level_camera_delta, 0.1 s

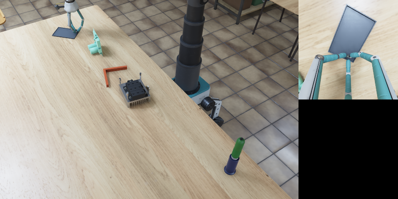R -449 1121 1683, 0 100 1, 29 -1 96, 15, tips 0 -14 200, 12 7 199, -12 7 199. Base. Camera 1141, 1 72 69, 100 -1 0

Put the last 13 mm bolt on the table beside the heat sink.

R500500500500500500489t500505498i494497498m506497498 B500500500
